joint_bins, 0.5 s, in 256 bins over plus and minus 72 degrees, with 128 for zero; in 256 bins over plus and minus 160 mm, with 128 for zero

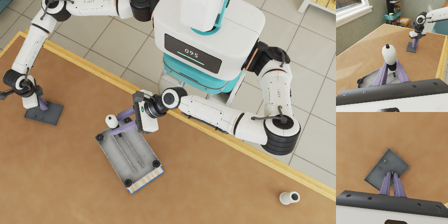R joints 83 66 -100 68 -86 74 46, 483 -523 15, 0 0 -100, -69 -72 0, 11. L joints 118 19 -107 118 -120 42 72, 457 -120 272, 50 -60 -62, -77 -64 0, 29. Torso joints 314. Base. Camera 624 176 1220, -30 -16 -94, -49 87 0

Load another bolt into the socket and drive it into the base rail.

128 128 128 127 128 128 128 15 128 128 128 128 128 128 128 0 128 128 128 128
